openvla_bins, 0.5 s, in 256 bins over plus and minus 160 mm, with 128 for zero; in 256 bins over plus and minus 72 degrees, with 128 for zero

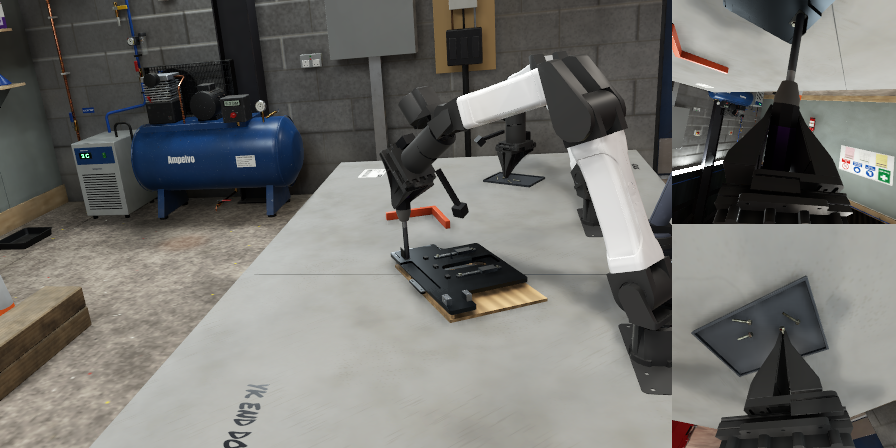R 500 -146 1915, 10 94 32, -56 -21 80, 2. L 134 -45 1323, -41 44 80, -79 26 -55, 30. Camera 540, -10 -94 -32

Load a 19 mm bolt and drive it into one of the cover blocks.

111 99 113 131 125 130 0 126 86 119 134 125 130 65
